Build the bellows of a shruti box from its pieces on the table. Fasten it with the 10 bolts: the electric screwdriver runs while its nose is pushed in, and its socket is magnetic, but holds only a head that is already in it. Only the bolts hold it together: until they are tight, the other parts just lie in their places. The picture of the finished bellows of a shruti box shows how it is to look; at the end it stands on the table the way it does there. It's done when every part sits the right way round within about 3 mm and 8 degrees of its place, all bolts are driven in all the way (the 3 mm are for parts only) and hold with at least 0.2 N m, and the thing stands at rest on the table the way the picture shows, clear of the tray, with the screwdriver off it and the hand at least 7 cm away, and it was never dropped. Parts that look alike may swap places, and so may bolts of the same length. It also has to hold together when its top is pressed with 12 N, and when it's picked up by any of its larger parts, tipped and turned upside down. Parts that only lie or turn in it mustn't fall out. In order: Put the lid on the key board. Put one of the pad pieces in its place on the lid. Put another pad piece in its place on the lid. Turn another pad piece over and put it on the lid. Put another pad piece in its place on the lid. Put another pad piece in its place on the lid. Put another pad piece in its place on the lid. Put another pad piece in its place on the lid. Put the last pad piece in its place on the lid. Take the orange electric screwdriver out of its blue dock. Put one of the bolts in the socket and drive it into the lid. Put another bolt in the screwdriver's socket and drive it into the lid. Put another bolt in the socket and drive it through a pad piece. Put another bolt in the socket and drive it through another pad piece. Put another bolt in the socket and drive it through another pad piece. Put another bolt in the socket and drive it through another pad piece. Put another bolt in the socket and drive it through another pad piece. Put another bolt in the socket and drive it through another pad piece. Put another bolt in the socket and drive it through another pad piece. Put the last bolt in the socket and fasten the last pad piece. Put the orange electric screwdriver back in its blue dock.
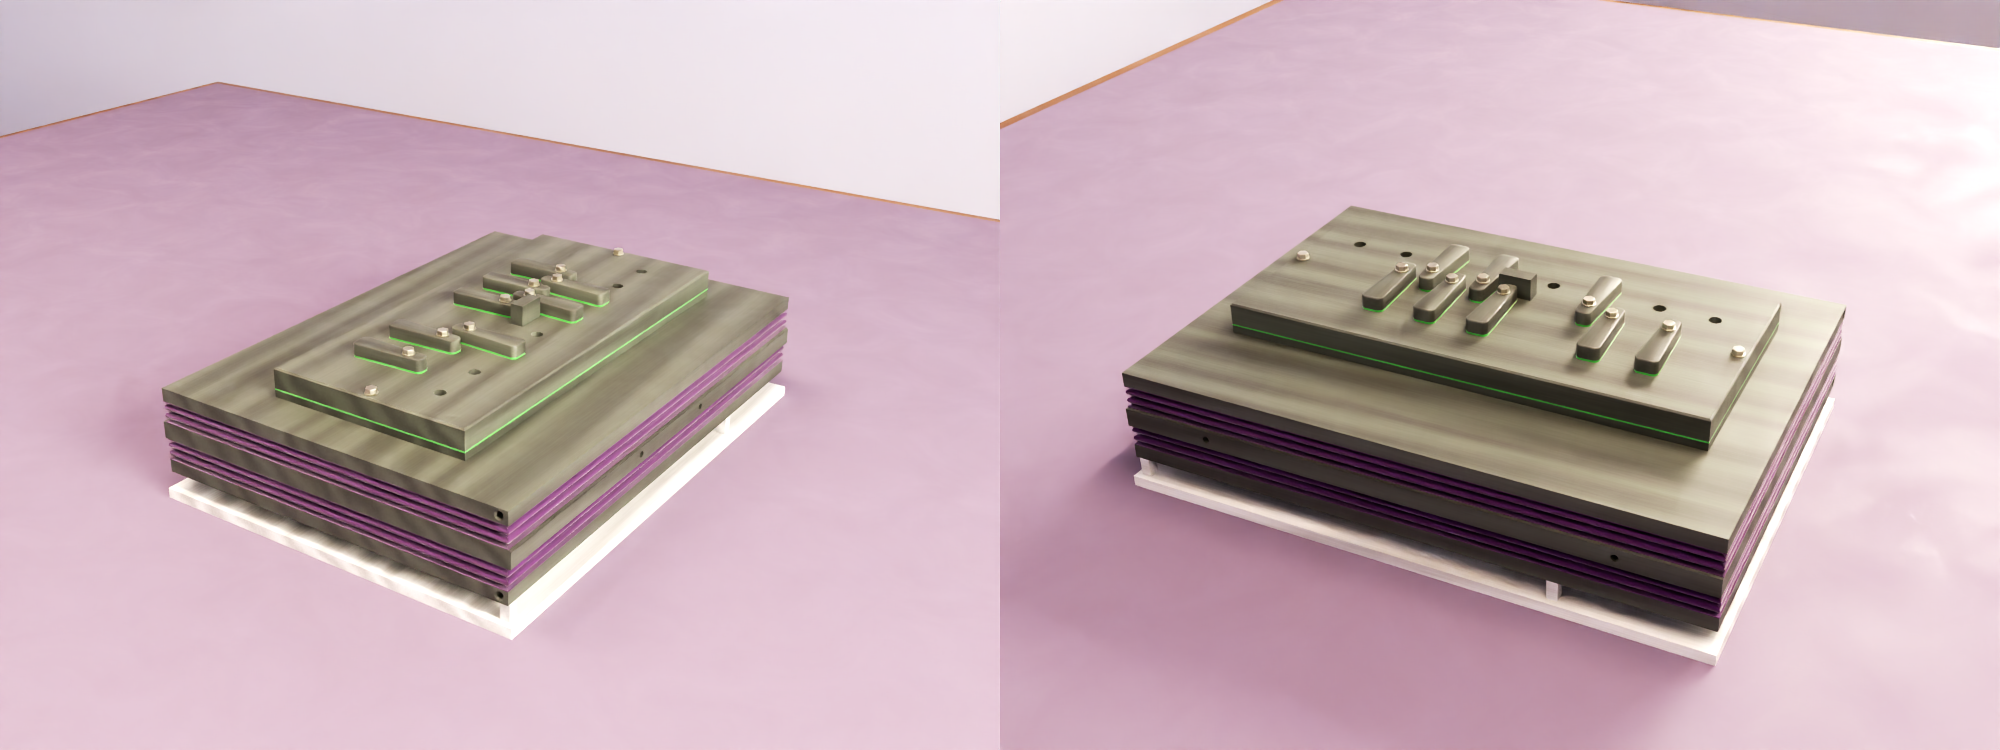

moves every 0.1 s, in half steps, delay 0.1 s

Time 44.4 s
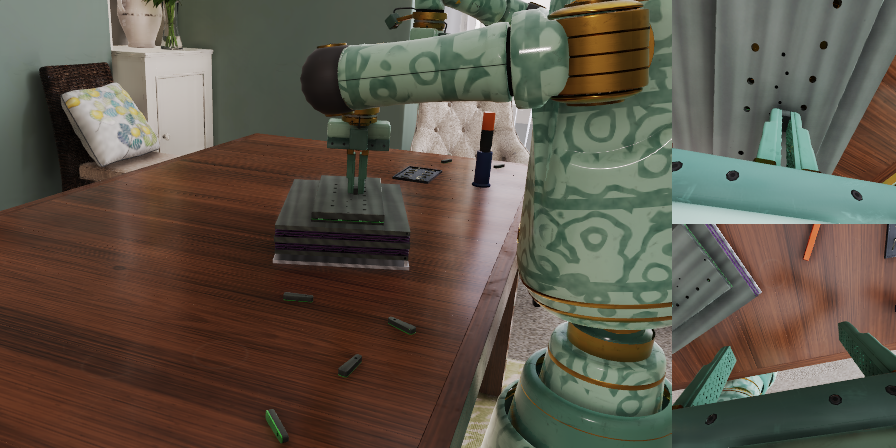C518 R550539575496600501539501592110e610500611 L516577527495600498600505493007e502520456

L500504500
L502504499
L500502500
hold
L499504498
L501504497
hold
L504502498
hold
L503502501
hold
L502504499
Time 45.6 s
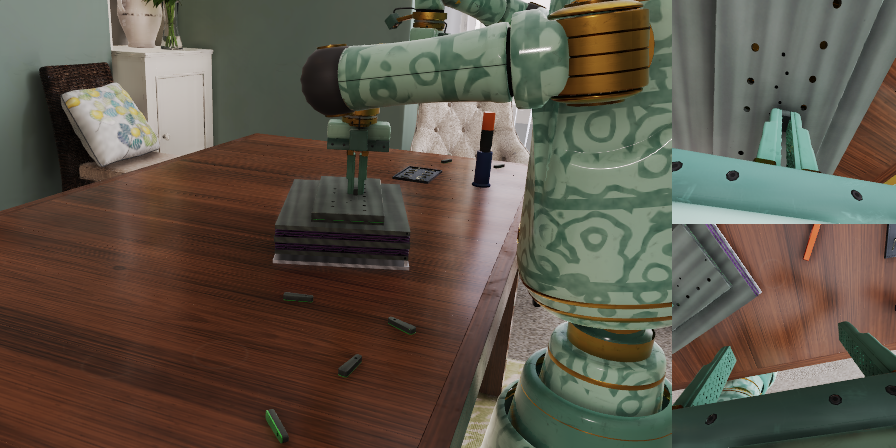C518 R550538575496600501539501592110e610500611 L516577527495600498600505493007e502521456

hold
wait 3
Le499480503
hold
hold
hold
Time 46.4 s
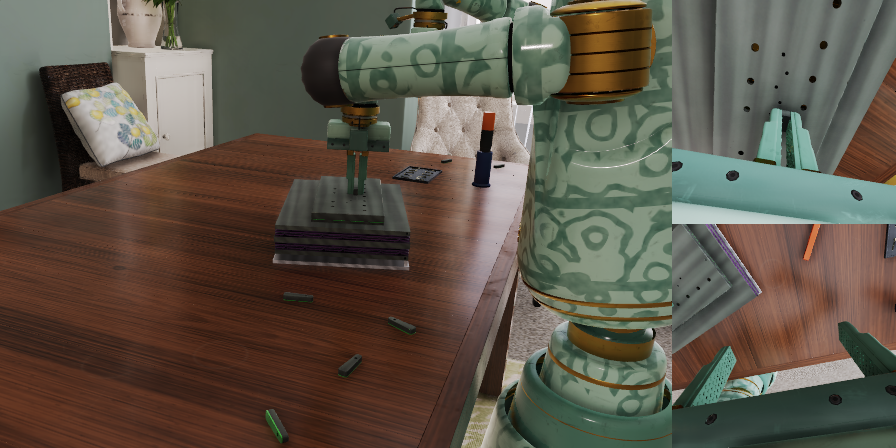C518 R550538575496600501539501592110e610499611 L516577527495600498600505493007e502518457

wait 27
L502502499
L502502499500500500519
hold
L502500499
hold
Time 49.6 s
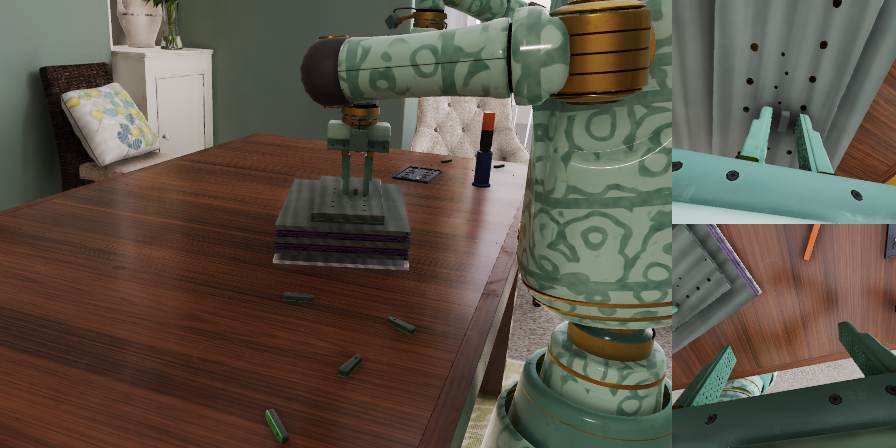C518 R550538575496600501539501592110e610500611 L516578527495600498600505493026e502518456

L502496499
L502480499
L499460494500500500534
L495450465500506500500
L491452432498514501500
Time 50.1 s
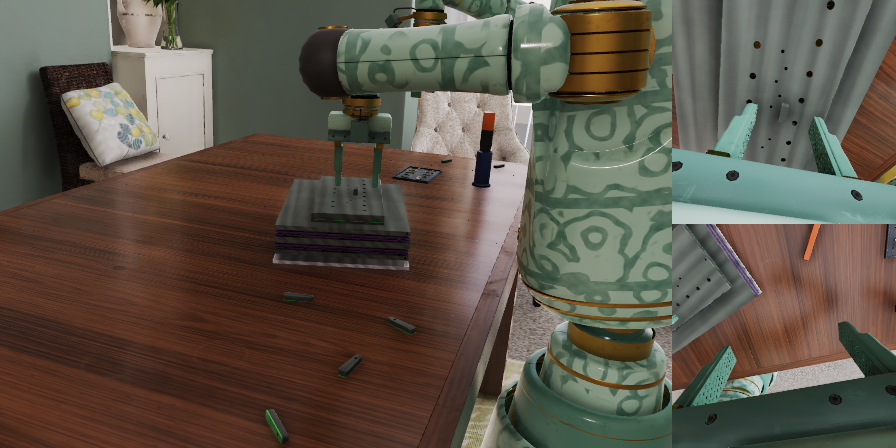C518 R550539575496600501539501592110e610500611 L516571525495600499599505492060e500513454

L487464407497520499500
L482478396499522498500
L484488391499522498500
L486492388498524501500
L486494388498524501500e493506391
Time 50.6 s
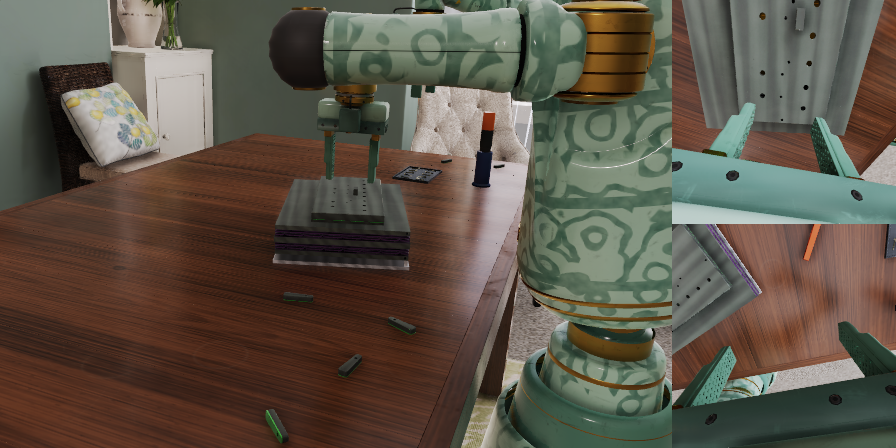C518 R550538575496600501539501592110e610500611 L512565501494600500597505475060e494510434

L483492389497524499500
L481496390497524499500
L482498387497524499500
L482500387497524499500
L482498387497522499500
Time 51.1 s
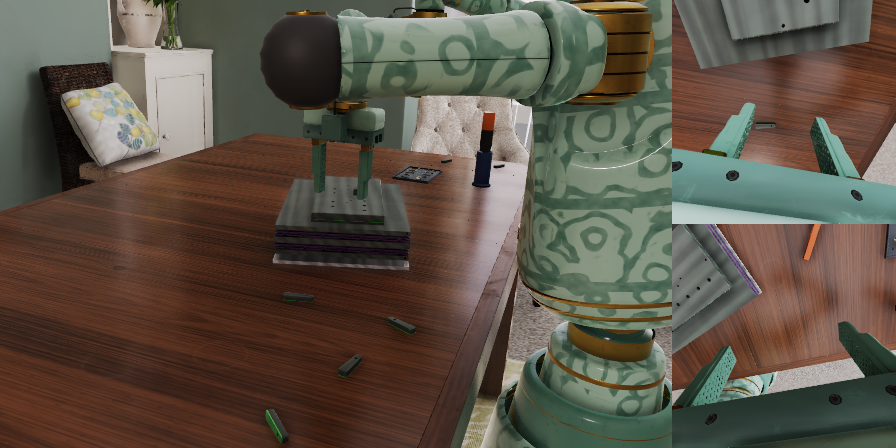C518 R550538575496600501539501592110e610500611 L506564469494600501588505453060e496512398

L485498388500522500500
L487496389500524500500
L486498388497524499500
L484502387497524499500
L485504388497524499500
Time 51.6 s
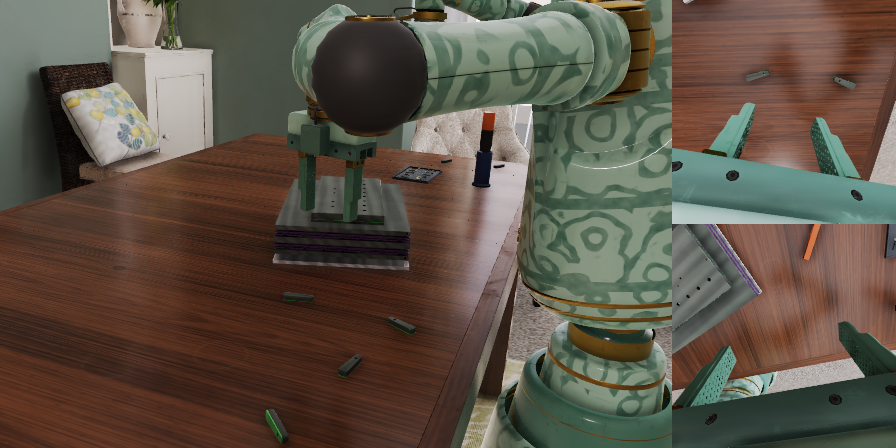C518 R550538575496600501539501592110e610500611 L502563443495600502578505437060e508512375

L485502388498524501500
L483506389498522501500
L481514390498522501500
L481522395498522501500
L482530398500522500500
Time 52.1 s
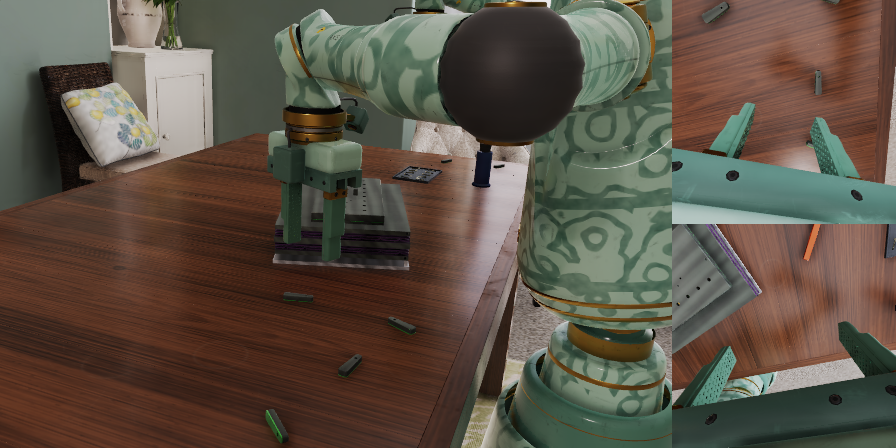C518 R550538575496600501539501592110e610500611 L497566414495600503563505422060e530509355

L485542399500522500500
L487550403498522501500
L487554409498520501500
L488552415500516500500
L492544433501514502500
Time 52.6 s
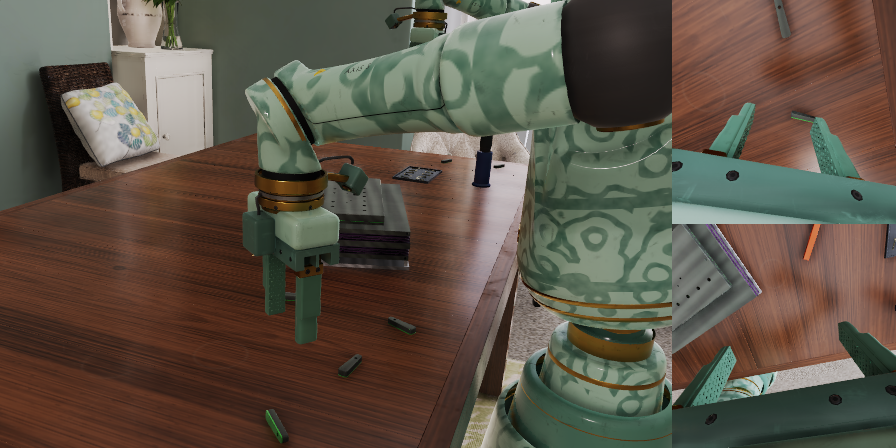C518 R550538575496600501539501592110e610500611 L492579387497600504546505411060e547504347

L496532451499510503500
L497522469498506501500
L497516479498504501500
L497510488500504500500
L499504492
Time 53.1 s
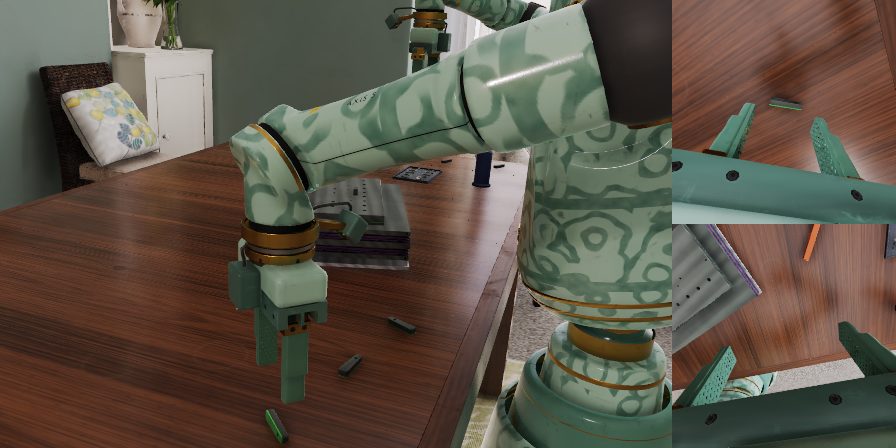C518 R550538575496600501539501592110e610500611 L491586378496600503540505409060e548504347

hold
L502500499
hold
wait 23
L500502500
L499520498
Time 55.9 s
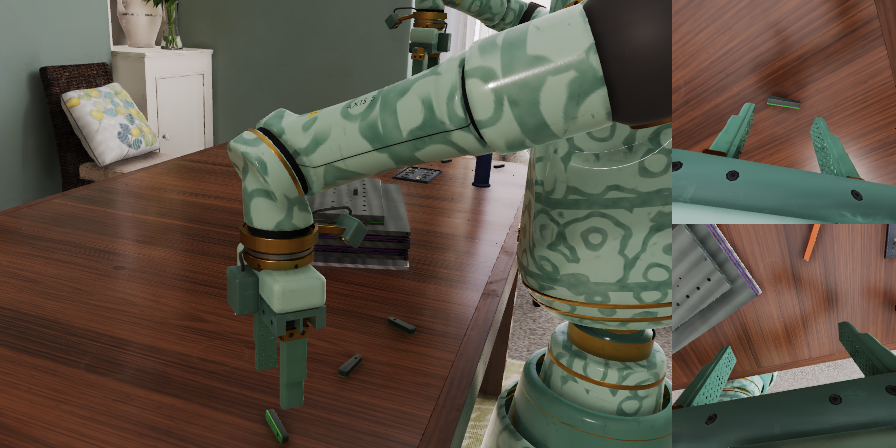C518 R550538575496600501539501592110e610500611 L491586378496600504540505409060e548504347

L499540498500498500500
L500546500
L501540502501496502500
L503530503
L503522501
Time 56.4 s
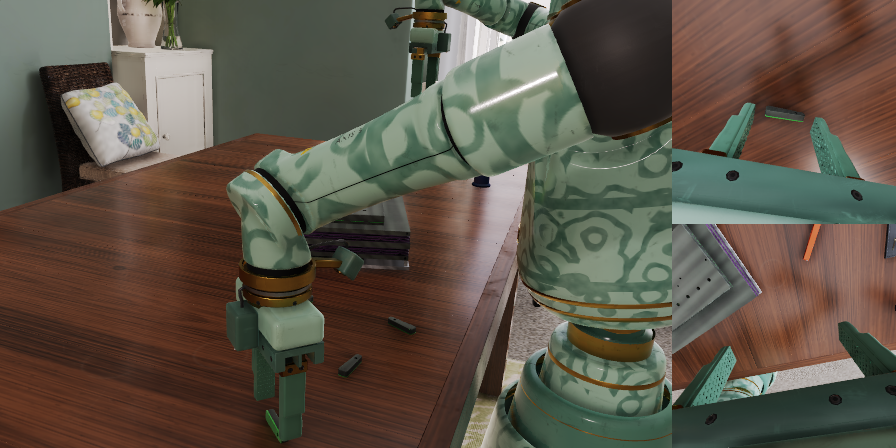C518 R550538575496600501539501592110e610500611 L491595378496600504542505409060e545506348

L502516499
L499510498
L500504500
hold
hold
hold
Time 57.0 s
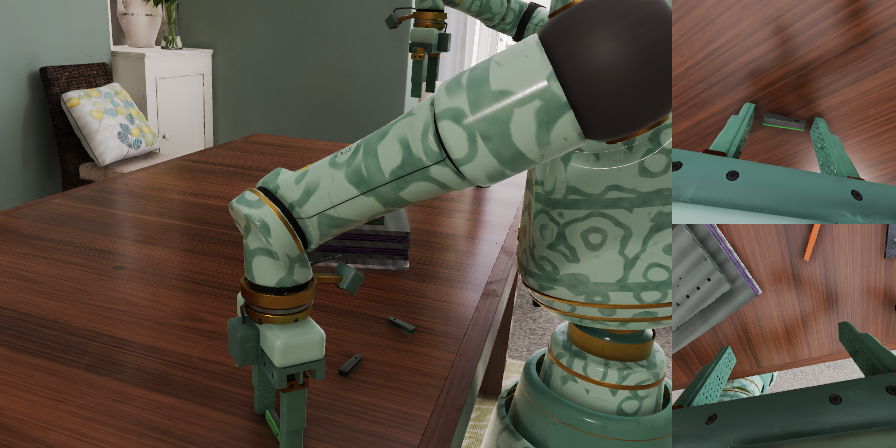C518 R550538575496600501539501592110e610500611 L491599378496600504542505409060e544507348

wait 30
L500500500500500500460
L500500500500500500460
L500500500500500500460
L502498499500500500490
R502500499500500500460 L502498499500500500490
R493504485498500501460 L501484502500500500490
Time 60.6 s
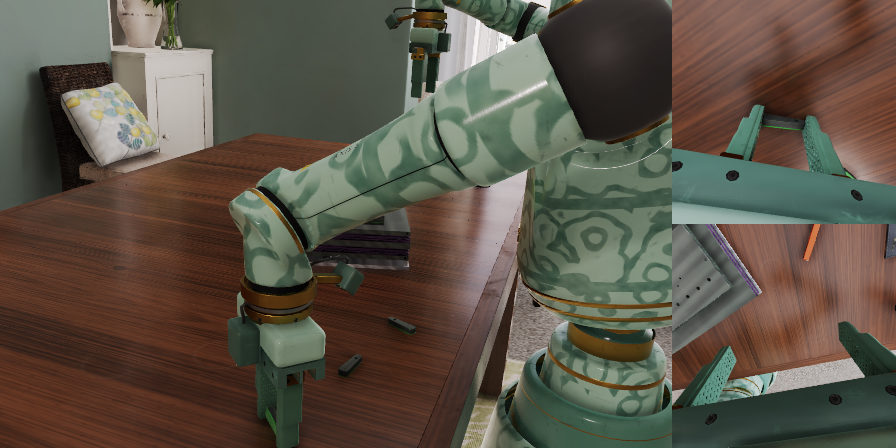C518 R550538575496600501539501592110e610500611 L491599378496600504542505409042e544507348

R481508467496500502460 L501464506
R466512445493500503460 L503454536508494494500
R458516427491500504460 L505456574519488489500
R450520413489500505485 L510464605526484486500
R444522405487500506500 L512472620529482482500
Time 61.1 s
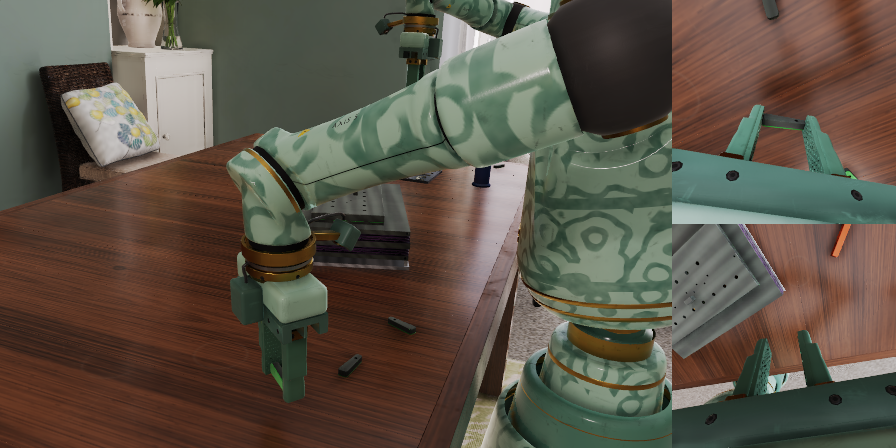C518 R541542560494600495539507592026e596500609 L492589392501599515549512414042e543506349

R442520401485500507500 L514476619531480481500
R442520401485500507500 L514474614530480480500
R442518401485500507500e419526462 L515472612530480480500
R443518403487500506500 L512472613529482478500
R441522404487500506500 L512472613529482478500
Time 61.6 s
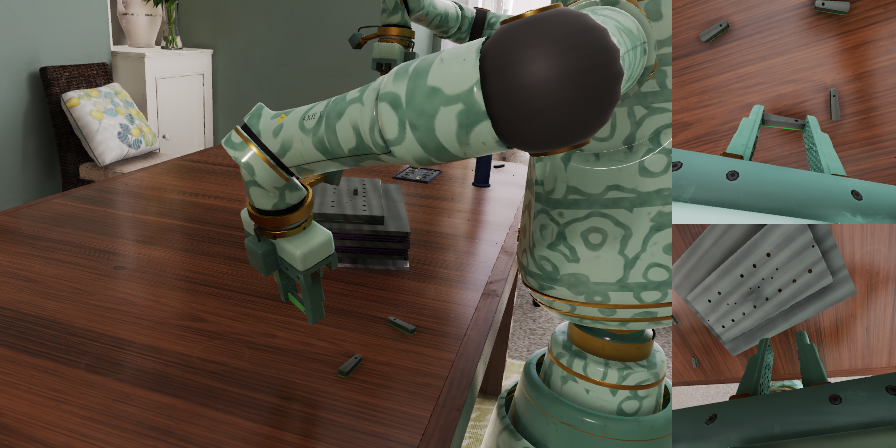C518 R527547537490598485538518591026e579504602 L496583419512592538565522427042e535510352

R438526407486500508500 L513470615529482476500e457514526
R440524406486500508500 L514468614529482476500
R444518407485500507500 L513468615528484474500
R446516406487500506500e444536440 L511472616527484472500
R448516409488500508500 L506470620527484472500
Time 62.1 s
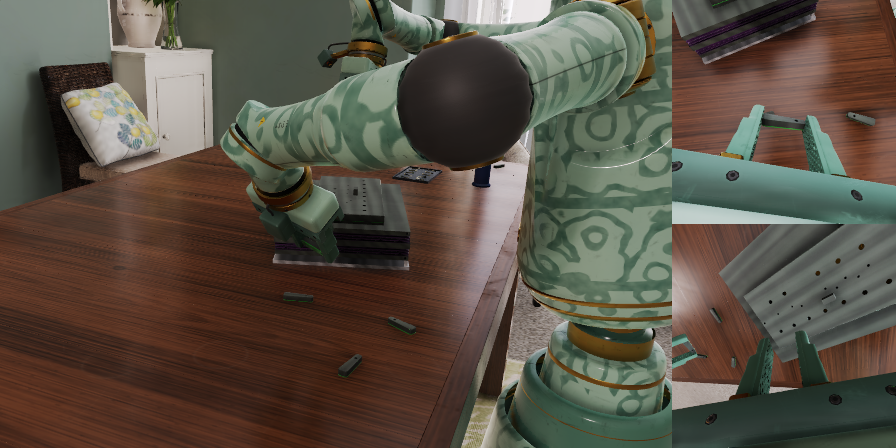C518 R510553510486595473537531588026e557513585 L500575452525574563581520445042e521516362

R457514425490500507500 L505470617525486473500
R469508446492500506500 L505472612525486473500e455526551
R481504467 L507474607525486473500
R487502477495500502500 L508472604523488474500
R492502486 L507476587520492476500
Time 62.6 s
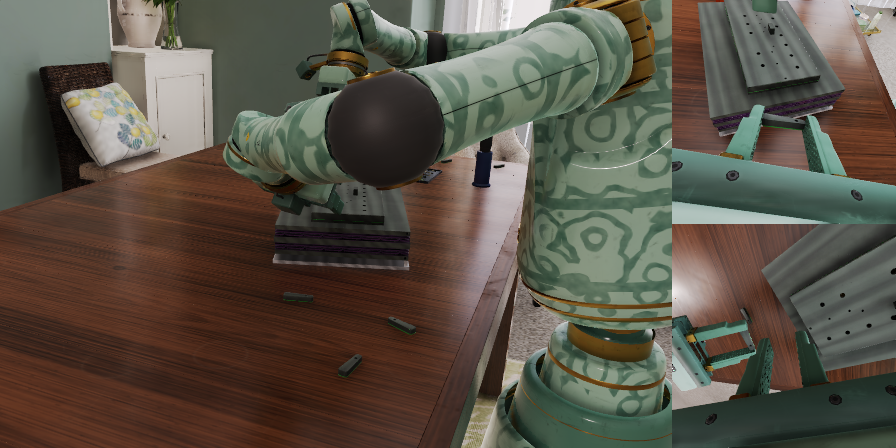C518 R503556497483593468536536586026e551517576 L502569478532553578589511457042e512522373

R496502491 L505482564514494483500
R498500495 L506490541510494489500
L506494528507496492500
L505496520505498496500e499520512
R502498499 L501498513503498497500
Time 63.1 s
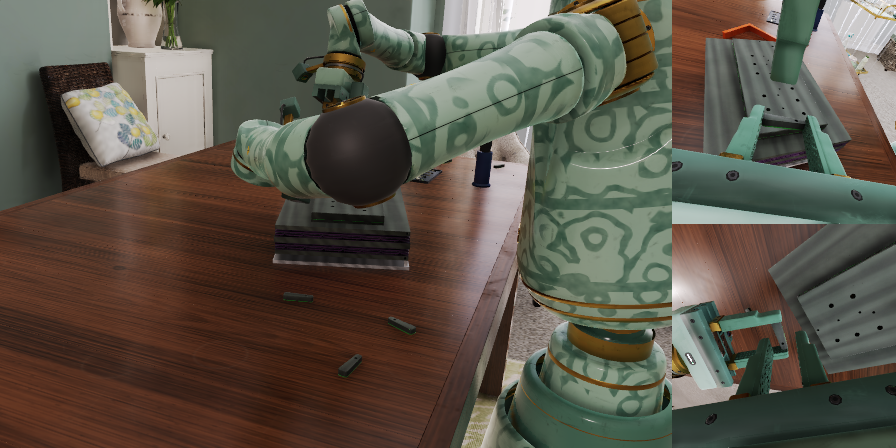C518 R501556495482593466536538585026e550518574 L503565491534541585592503461042e507529381

L501500508
hold
L502498499
hold
hold
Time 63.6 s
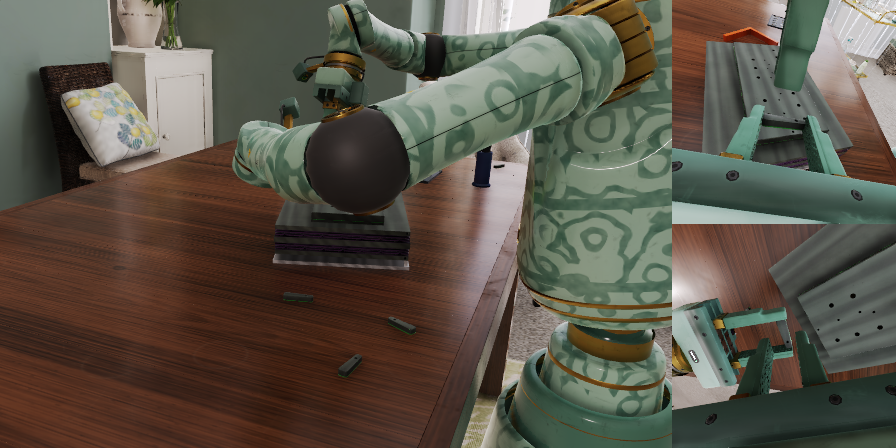C518 R501556495482593466536538585026e550518574 L503565493534540585592502462042e507531382

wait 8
R499502498
R499516492500502500500
R496532486
R498534486
R500528489
R500520491498502501500
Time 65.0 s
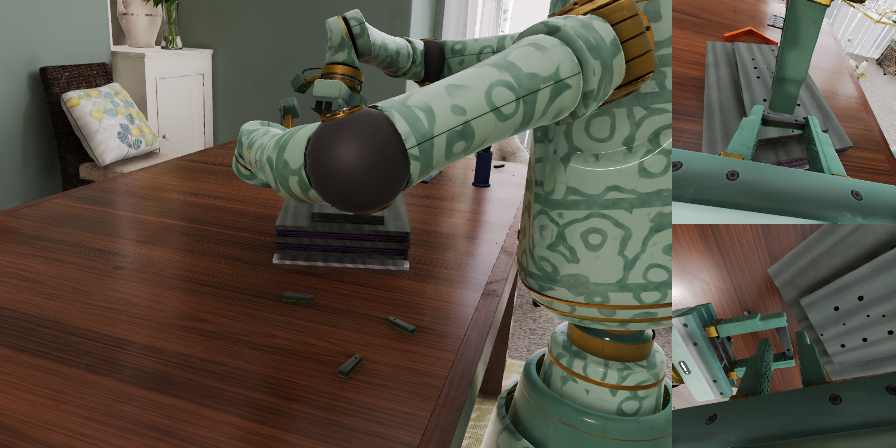C518 R501561493482593467537538585026e549521572 L503565493534540585592502462042e507531382

R499516492
R499512494500500500500
R498508496
R499504498
hold
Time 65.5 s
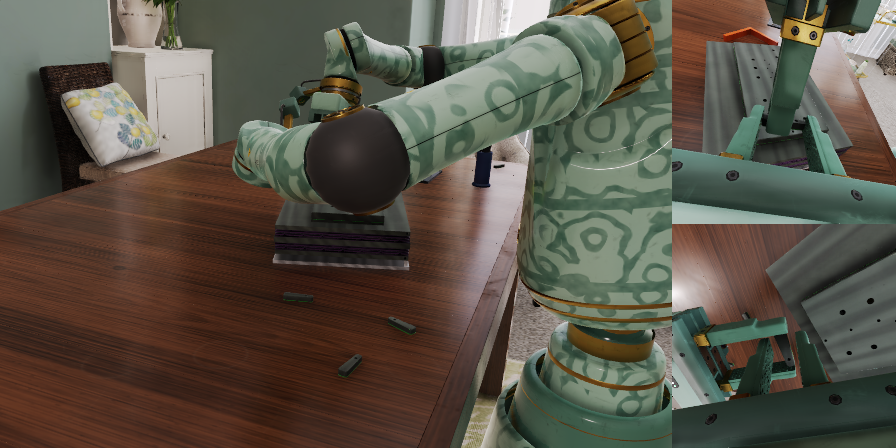C518 R500566491482592466537538585026e549524571 L503565493534540585592502462042e507531382

hold
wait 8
R502498499500500500474
hold
hold
hold
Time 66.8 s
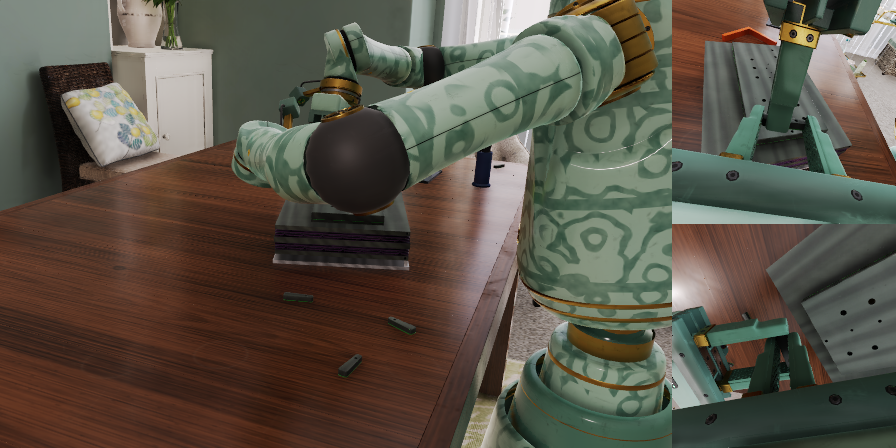C518 R500566491482592466536538585011e549524571 L503565493535539585592502461042e507531383

hold
hold
hold
hold
L500500500501496502500
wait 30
L500500500500500500516
hold
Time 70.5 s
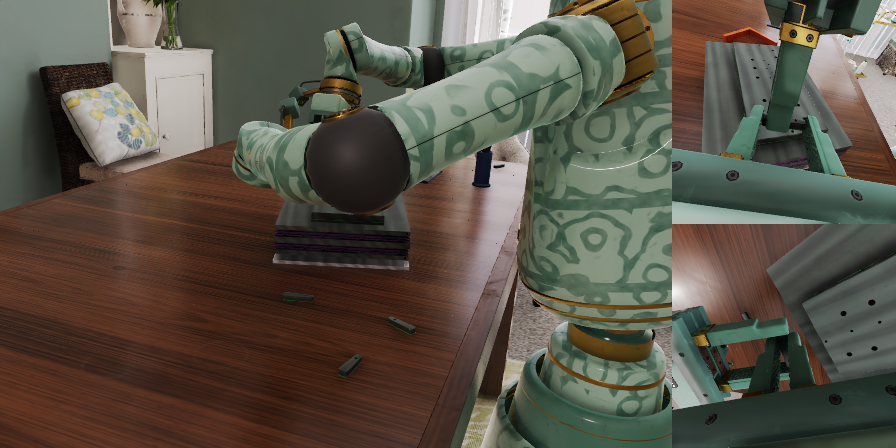C518 R500566491482592466536538585011e549524571 L503565493535539585592502462042e507531383

hold
L500498500
R503496503 L498496496
R506482513504496500500 L493490479
R509474525511490500500 L484488459498500501500e518496472
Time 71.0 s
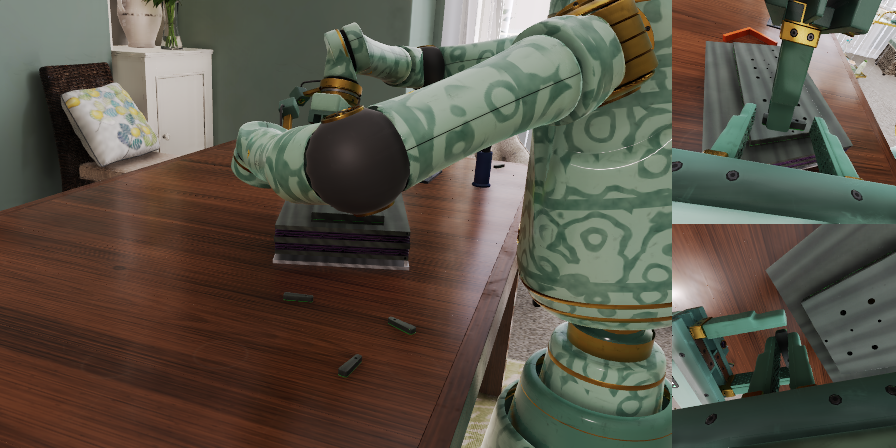C518 R500565492482592466537538585011e549522571 L503565492535539585592502462058e508530381

R515492533525478497500 L473492431494500505505
R518518540539468493500 L464500411488500508500
R518528540542464492500 L461510399481502511497
R516526539537466490500 L463518394475502513500
R513528529527476492500 L467524392474502514500
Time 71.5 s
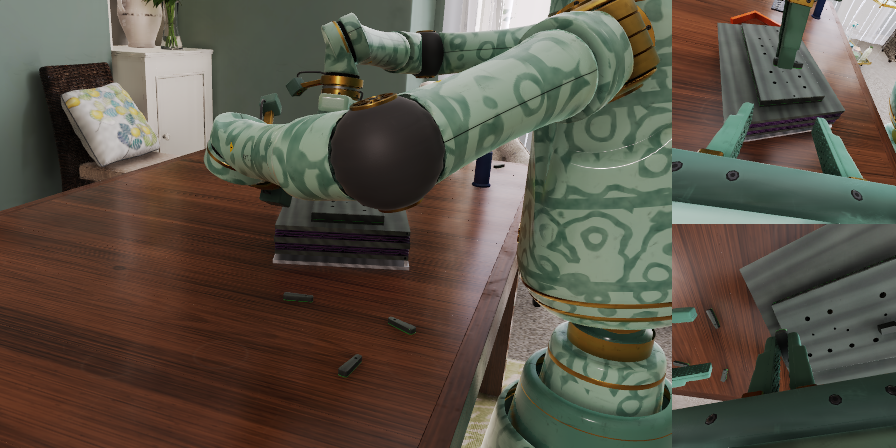C518 R505567502492599489516512598011e546515568 L494565471532550580592504461059e515524370

R509528520517484494500e494510487 L467524392474502514500
R504526509510492498500 L461524395474504514500
R503520503 L459522396474504514500
R502514499 L463522394474504514500
R502510499 L467522392474502514500e520474480
